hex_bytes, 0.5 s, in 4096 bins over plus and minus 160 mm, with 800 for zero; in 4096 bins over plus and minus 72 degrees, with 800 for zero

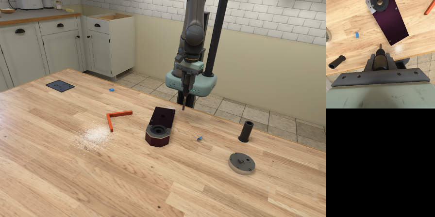R 143 405 856, 1 100 -1, -79 1 61, 30. Base. Camera 617, 4 53 85, 100 -8 0

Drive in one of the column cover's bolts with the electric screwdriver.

8B6A578A5800800800FFF800800800
